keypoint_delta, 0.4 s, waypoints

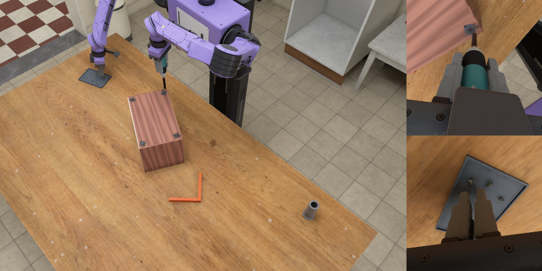R -536 1321 1366, -13 99 -4, 20 -1 -98, 9. L -172 1032 1098, 0 100 0, 43 0 90, 31. Base. Camera 2122, 0 81 59, 100 0 0

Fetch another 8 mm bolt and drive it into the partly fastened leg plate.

R500506501498500503501500495 L501503500487500472514500528 B500500500
